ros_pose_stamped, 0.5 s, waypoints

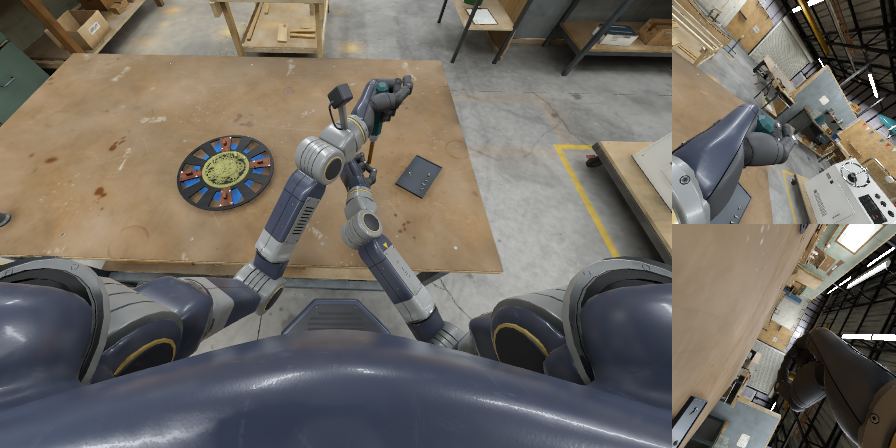R 517 -92 867, 76 -62 -21, 64 77 0, 0, tips 19 41 107, 19 53 108, 6 45 62, -10 43 56, -22 42 51. L 519 -154 1066, 19 -98 -1, -98 -18 -8, 0, tips 35 -65 102, 20 -41 66, 5 -39 66, -9 -34 62, -22 -32 59. Base. Head 0 64. Camera 95 0 1349, 44 0 -90, 0 -100 0
right_pose: {position: {x: 0.5170, y: -0.0915, z: 0.8667}, orientation: {x: 0.264, y: 0.730, z: -0.211, w: 0.594}}
right_gripper: {position: 0.0000}
right_thumb: {thumb_x: 0.0191, thumb_y: 0.0407, thumb_z: 0.1066}
right_index: {index_x: 0.0191, index_y: 0.0527, index_z: 0.1077}
right_middle: {middle_x: 0.0060, middle_y: 0.0450, middle_z: 0.0624}
right_ring: {ring_x: -0.0098, ring_y: 0.0427, ring_z: 0.0562}
right_little: {little_x: -0.0221, little_y: 0.0421, little_z: 0.0510}
left_pose: {position: {x: 0.5187, y: -0.1537, z: 1.0659}, orientation: {x: 0.528, y: -0.475, z: 0.560, w: 0.427}}
left_gripper: {position: 0.0000}
left_thumb: {thumb_x: 0.0349, thumb_y: -0.0649, thumb_z: 0.1024}
left_index: {index_x: 0.0204, index_y: -0.0406, index_z: 0.0656}
left_middle: {middle_x: 0.0054, middle_y: -0.0390, middle_z: 0.0661}
left_ring: {ring_x: -0.0094, ring_y: -0.0338, ring_z: 0.0616}
left_little: {little_x: -0.0223, little_y: -0.0324, little_z: 0.0588}
base: {forward: 0.0000, left: 0.0000, turn_left: 0.000}
head: {pan: 0.001, tilt: 1.111}

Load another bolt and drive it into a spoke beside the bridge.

right_pose: {position: {x: 0.5104, y: -0.0934, z: 0.8595}, orientation: {x: 0.307, y: 0.715, z: -0.247, w: 0.578}}
right_thumb: {thumb_x: 0.0201, thumb_y: 0.0547, thumb_z: 0.0967}
right_index: {index_x: 0.0220, index_y: 0.0387, index_z: 0.0976}
right_ring: {ring_x: -0.0099, ring_y: 0.0428, ring_z: 0.0561}
right_little: {little_x: -0.0218, little_y: 0.0422, little_z: 0.0510}
left_pose: {position: {x: 0.5186, y: -0.1536, z: 1.0664}, orientation: {x: 0.529, y: -0.476, z: 0.559, w: 0.425}}
left_thumb: {thumb_x: 0.0345, thumb_y: -0.0656, thumb_z: 0.1020}
left_index: {index_x: 0.0210, index_y: -0.0470, index_z: 0.0558}
left_middle: {middle_x: 0.0053, middle_y: -0.0449, middle_z: 0.0553}
left_ring: {ring_x: -0.0104, ring_y: -0.0446, ring_z: 0.0546}
left_little: {little_x: -0.0229, little_y: -0.0423, little_z: 0.0490}
base: {forward: 0.0000, left: 0.0001, turn_left: 0.000}
head: {pan: -0.001, tilt: 1.110}
